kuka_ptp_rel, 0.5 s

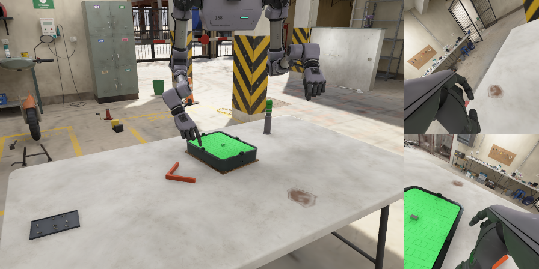R joints -25 4 106 32 -53 -28, 292 -209 120, -10 19 -98, 92 38 -2, 54, tips 15 0 125, 25 94 126, 5 44 74, -11 40 66, -27 38 60. L joints -14 7 131 11 -74 -5, 399 271 321, 9 -2 -100, -98 17 -9, 8, tips 16 -30 109, 22 -63 109, 5 -44 74, -11 -40 66, -27 -38 60. Torso joints 676. Base. Camera 1544 -297 641, -93 10 -37, 11 99 -1

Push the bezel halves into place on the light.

R: PTP_REL {A1 -0.03, A2 -0.33, A3 -0.03, A4 -0.15, A5 -0.02, A6 -0.14}
R: GRIP(54.1)
L: PTP_REL {A1 -0.12, A2 0.51, A3 0.07, A4 0.22, A5 0.09, A6 0.30}
L: GRIP(8.1)
SET_base({forward -6.0, left 10.3, turn_left 3.01})
